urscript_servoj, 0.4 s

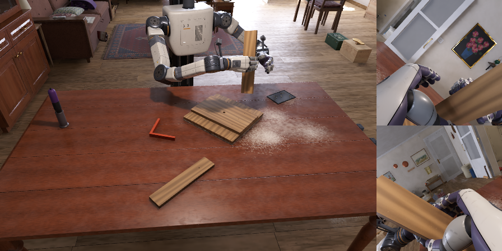R joints 59 6 -38 74 102 -60 18, 565 142 295, -56 77 -30, 75 63 20, 56, tips 14 12 125, 21 82 126, 4 83 126, -12 84 122, -27 87 110. L joints 8 53 -11 121 -134 11 -87, 560 207 259, 40 -91 -1, -90 -40 -19, 88, tips 15 5 124, 21 -98 126, 4 -99 126, -13 -99 122, -28 -99 105. Torso joints 602. Base. Camera 1645 -553 856, -74 26 -62, 33 95 0
servoj([1.0255, 0.1026, -0.6582, 1.2877, 1.7859, -1.0528, 0.3213]) # right
rq_move(107) # right
set_thumb([0.014, 0.012, 0.125]) # right
set_index([0.021, 0.082, 0.126]) # right
set_middle([0.004, 0.083, 0.126]) # right
set_ring([-0.012, 0.084, 0.122]) # right
set_little([-0.027, 0.087, 0.110]) # right
servoj([0.1483, 0.9268, -0.1889, 2.1080, -2.3408, 0.1980, -1.5271]) # left
rq_move(20) # left
set_thumb([0.015, 0.005, 0.124]) # left
set_index([0.021, -0.098, 0.126]) # left
set_middle([0.004, -0.099, 0.126]) # left
set_ring([-0.013, -0.099, 0.122]) # left
set_little([-0.028, -0.099, 0.105]) # left
set_torso([0.602])
set_base([0.000, 0.000, 0.0000])

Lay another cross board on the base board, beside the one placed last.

servoj([1.0797, 0.0560, -0.6762, 1.1234, 1.8234, -1.2434, -0.0286]) # right
rq_move(145) # right
set_thumb([0.017, 0.047, 0.117]) # right
set_index([0.021, 0.062, 0.123]) # right
set_middle([0.004, 0.070, 0.123]) # right
set_ring([-0.012, 0.079, 0.122]) # right
set_little([-0.027, 0.089, 0.110]) # right
servoj([0.4056, 1.1622, -0.4261, 2.0673, -2.2473, 0.2365, -1.6483]) # left
rq_move(21) # left
set_middle([0.004, -0.100, 0.125]) # left
set_ring([-0.013, -0.099, 0.121]) # left
set_base([0.000, 0.000, 0.0001])
